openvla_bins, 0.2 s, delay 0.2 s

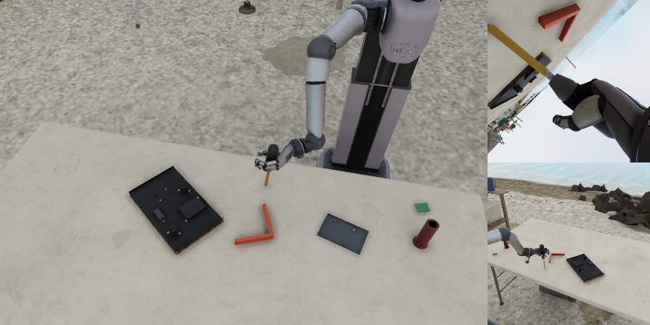R 54 -11 1285, -97 -9 24, -23 76 -61, 32, tips 13 17 105, 18 62 106, 3 61 106, -10 62 102. Base. Camera 1125, -1 -65 -76

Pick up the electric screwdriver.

128 128 128 128 128 128 46 128 130 128 128 126 128 128 125 128 128 125 128 128 128 128
